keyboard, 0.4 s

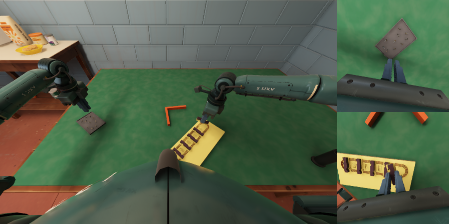R 172 430 341, -14 99 0, 43 6 90, 12. L -404 400 385, 2 100 0, 2 0 100, 8. Base. Head 0 48. Camera 518, 0 74 67, 100 0 0

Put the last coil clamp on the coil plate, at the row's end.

R> d17 f23 w8 k1 e15 l7 x12 L> a5 f1 w2 j1
